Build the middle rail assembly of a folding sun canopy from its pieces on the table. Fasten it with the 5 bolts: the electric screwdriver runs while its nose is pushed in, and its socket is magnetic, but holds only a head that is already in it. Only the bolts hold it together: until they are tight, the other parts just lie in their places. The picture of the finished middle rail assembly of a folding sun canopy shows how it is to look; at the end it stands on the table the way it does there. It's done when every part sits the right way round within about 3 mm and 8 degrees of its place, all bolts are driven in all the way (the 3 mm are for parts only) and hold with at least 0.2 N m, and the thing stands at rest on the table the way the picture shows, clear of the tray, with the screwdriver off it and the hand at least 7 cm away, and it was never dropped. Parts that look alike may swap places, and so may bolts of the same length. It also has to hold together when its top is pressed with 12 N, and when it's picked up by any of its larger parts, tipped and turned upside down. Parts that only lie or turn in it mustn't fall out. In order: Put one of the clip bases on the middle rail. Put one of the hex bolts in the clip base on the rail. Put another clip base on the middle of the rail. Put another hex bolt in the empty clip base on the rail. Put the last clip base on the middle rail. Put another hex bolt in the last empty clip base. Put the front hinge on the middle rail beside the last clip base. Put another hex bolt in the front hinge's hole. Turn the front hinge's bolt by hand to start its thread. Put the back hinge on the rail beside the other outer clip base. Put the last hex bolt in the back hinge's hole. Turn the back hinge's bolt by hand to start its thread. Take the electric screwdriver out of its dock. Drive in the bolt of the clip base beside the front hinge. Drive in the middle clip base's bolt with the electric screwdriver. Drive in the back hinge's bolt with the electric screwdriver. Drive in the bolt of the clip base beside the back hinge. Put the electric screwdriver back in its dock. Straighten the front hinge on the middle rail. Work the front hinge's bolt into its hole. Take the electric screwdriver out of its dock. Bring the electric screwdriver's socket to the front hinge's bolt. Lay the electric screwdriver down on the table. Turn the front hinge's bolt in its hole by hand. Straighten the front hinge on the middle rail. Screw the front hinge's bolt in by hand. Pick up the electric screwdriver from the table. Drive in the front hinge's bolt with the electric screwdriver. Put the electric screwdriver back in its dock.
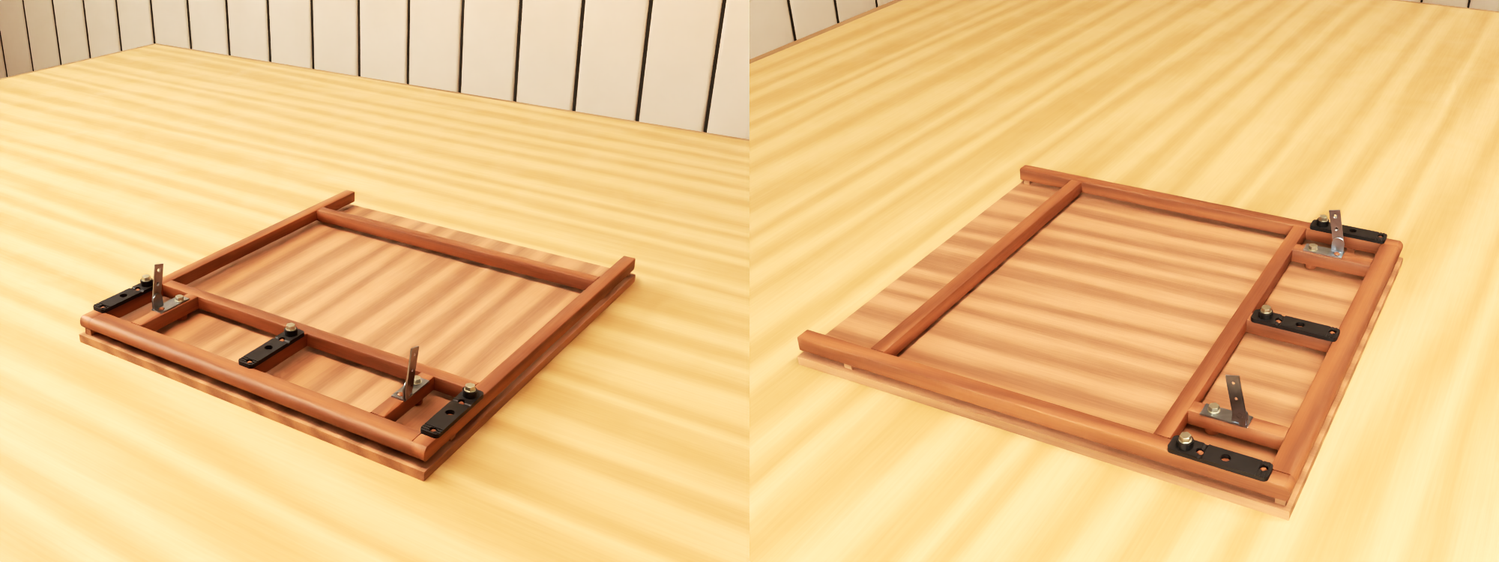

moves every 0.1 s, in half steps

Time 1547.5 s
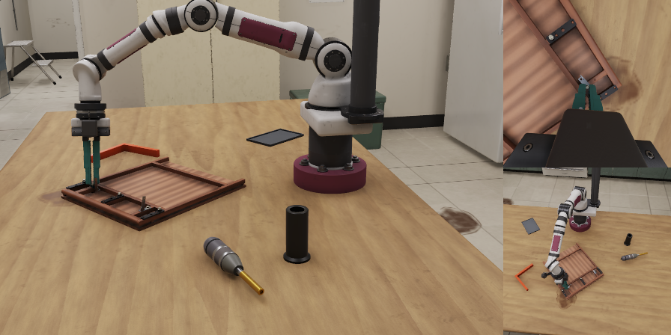C519 R409617566497598478401494485005

hold
R502506498500500498490
hold
hold
hold
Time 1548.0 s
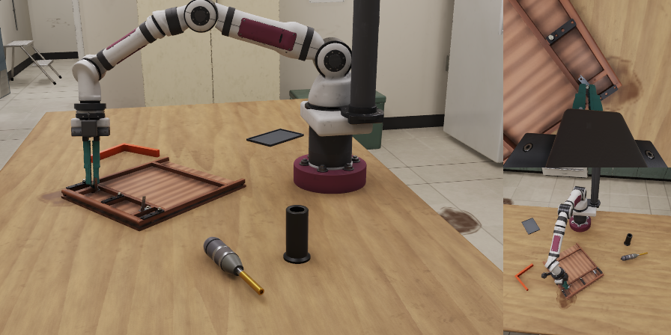C519 R409617566498598478401494485005

R500508498
R500512498
R501514496
R501516496
R501520496
R501522496
R501524494
hold
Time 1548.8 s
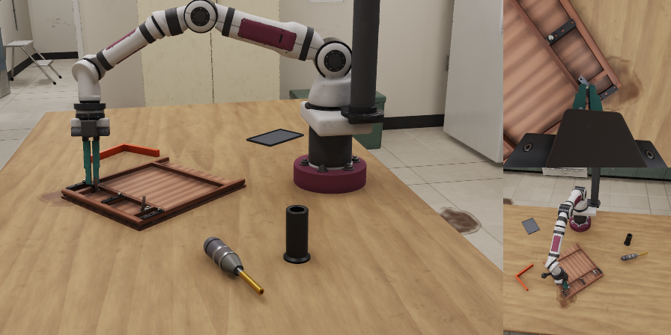C519 R409617566498598478401495485005

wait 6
R501524494500498500500
hold
R501524494500498502500
R501524494500496502500
hold
hold
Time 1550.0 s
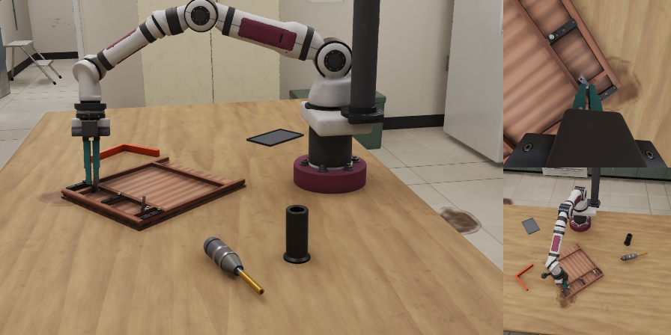C519 R409617566498598478401494484005

R501524494500496500500
hold
hold
R501524494500496500500
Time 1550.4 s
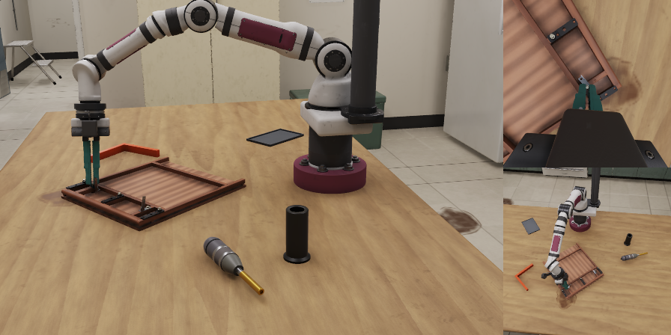C519 R409617566498598478402494483005

hold
hold
R501524496500496502500
hold
